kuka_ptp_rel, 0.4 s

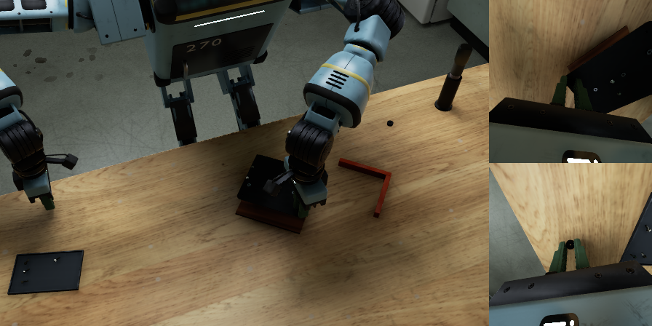R joints 53 106 -50 121 -91 60 -68, 320 -512 34, -1 -1 -100, 100 0 -1, 16. L joints 138 1 -126 68 -58 66 -35, 583 14 92, 0 0 -100, -100 0 0, 15. Torso joints 357. Camera 1156 -321 1022, -61 22 -77, 35 94 -1

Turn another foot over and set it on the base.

R: PTP_REL {A1 2.05, A2 3.63, A3 2.72, A4 1.23, A5 5.10, A6 3.02, A7 -2.07}
R: GRIP(8.8)
L: PTP_REL {A1 -0.05, A2 -0.08, A3 0.01, A4 -0.14, A5 0.02, A6 0.06, A7 -0.04}
L: GRIP(9.1)
